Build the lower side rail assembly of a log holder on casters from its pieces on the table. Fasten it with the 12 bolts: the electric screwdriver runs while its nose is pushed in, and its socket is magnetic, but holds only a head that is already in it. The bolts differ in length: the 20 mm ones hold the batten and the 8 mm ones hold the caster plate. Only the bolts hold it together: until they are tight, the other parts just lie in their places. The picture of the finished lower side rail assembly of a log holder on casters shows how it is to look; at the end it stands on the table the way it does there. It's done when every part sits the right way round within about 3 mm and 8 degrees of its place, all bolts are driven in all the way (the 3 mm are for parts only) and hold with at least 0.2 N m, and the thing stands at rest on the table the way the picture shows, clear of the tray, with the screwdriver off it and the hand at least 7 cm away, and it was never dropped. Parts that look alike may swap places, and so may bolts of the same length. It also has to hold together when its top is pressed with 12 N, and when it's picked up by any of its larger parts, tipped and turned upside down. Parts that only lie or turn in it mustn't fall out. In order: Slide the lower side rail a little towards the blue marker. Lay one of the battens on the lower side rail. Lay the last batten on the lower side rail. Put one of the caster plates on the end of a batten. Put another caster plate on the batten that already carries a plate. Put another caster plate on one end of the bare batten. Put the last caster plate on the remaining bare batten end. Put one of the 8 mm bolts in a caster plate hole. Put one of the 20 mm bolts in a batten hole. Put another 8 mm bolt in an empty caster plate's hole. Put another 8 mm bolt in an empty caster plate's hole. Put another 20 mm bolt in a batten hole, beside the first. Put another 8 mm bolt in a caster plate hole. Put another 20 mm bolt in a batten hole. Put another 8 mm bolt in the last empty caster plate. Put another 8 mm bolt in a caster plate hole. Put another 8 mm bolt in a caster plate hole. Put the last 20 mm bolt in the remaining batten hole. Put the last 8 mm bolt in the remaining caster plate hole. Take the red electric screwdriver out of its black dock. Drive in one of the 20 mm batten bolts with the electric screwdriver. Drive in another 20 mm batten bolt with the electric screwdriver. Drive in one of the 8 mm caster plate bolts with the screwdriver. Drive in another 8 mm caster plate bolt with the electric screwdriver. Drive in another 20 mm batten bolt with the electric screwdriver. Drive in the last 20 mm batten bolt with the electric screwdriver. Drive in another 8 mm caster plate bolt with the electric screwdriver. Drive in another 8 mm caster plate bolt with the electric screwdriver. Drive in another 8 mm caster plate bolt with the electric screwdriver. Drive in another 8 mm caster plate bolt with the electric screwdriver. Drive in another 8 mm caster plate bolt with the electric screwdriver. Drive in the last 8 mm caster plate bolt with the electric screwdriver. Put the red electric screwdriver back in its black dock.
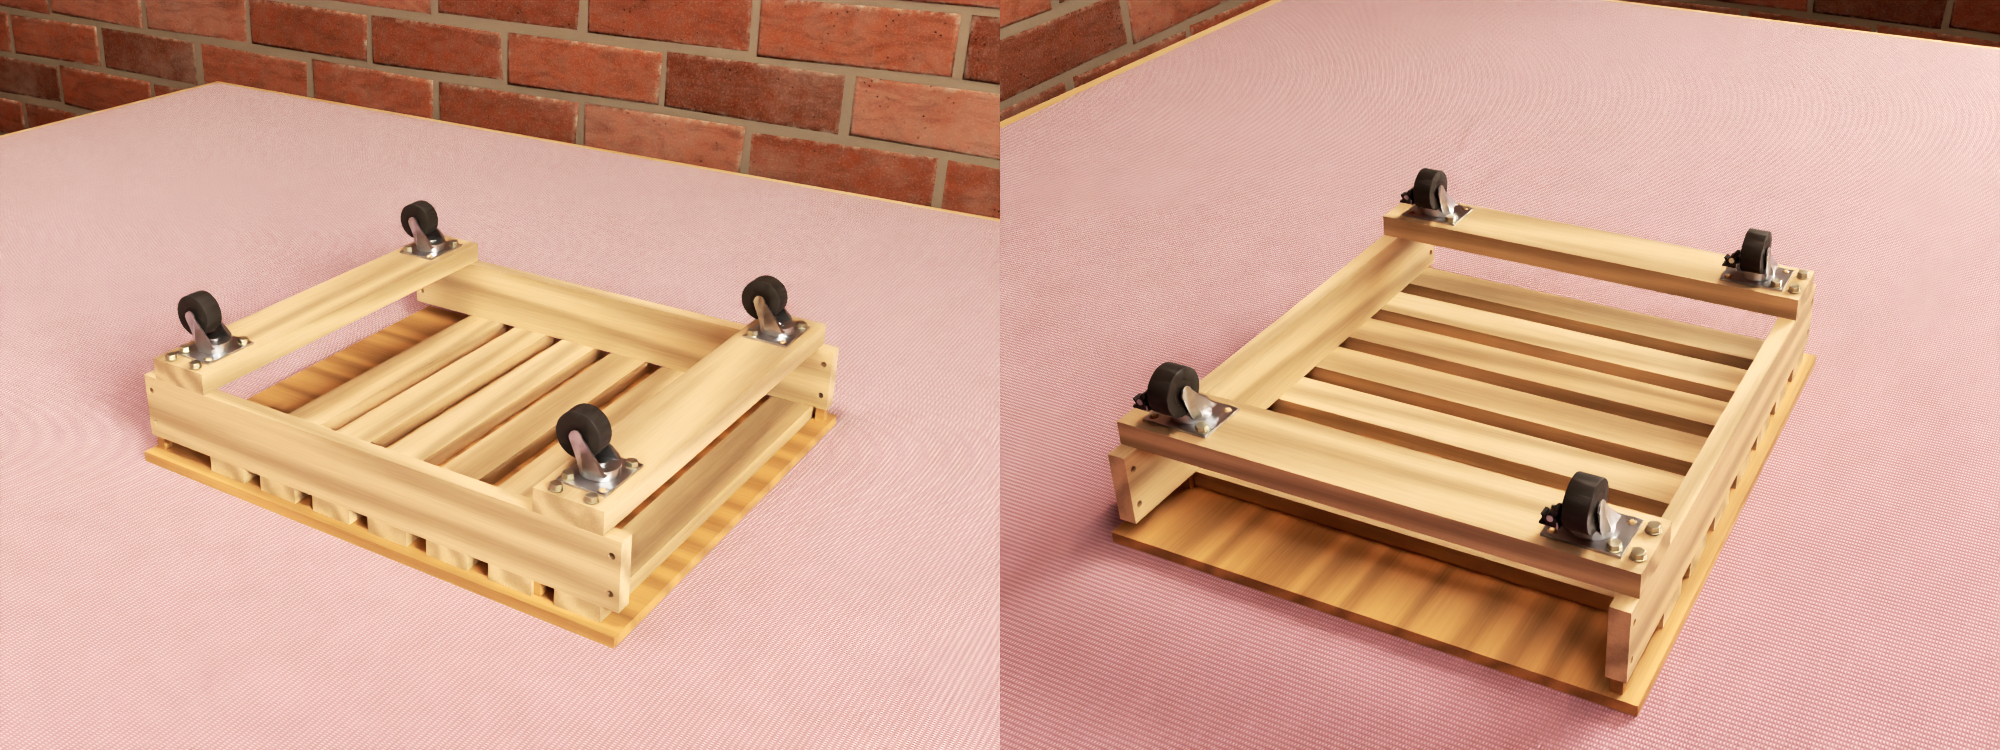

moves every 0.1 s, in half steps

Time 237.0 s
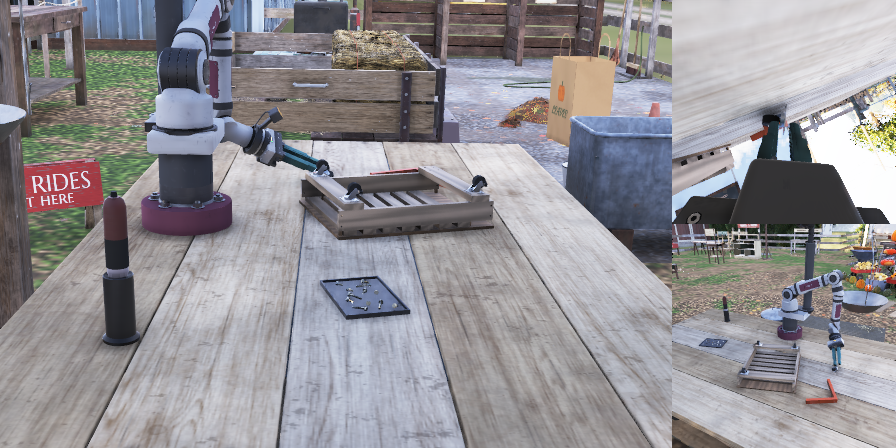C516 R495611749585542533490453588013

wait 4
R500500500500500500488
hold
hold
hold
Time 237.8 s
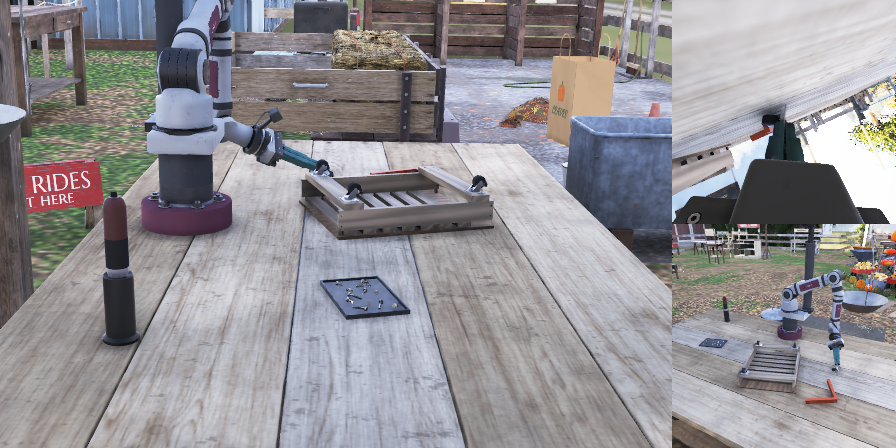C516 R495611749585542533490453588001

hold
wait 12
R502492501502502501500
R504482502506504501500
R517476502521516502500
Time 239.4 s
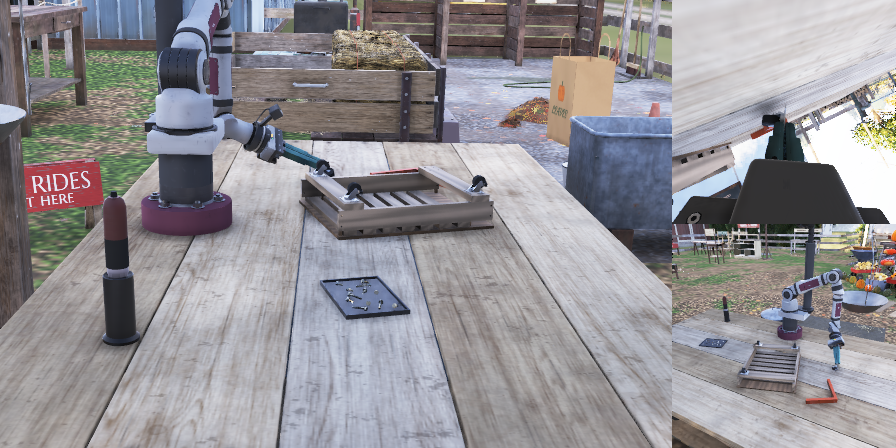C516 R496608749585541532492450586001

R534474503538532501500
R544476501550542498500
R546480496555544498500
R543482490557544497500
